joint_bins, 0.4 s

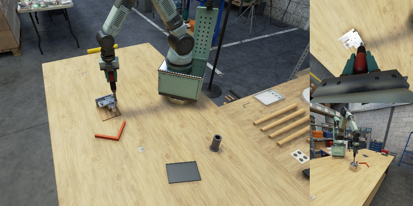R joints 50 25 2 120 -3 37 -73, 264 -334 233, -2 0 -100, -46 89 1, 31. Camera 1030 166 841, -71 -24 -66, -32 95 1

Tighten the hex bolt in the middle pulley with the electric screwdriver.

128 128 128 128 128 128 128 0
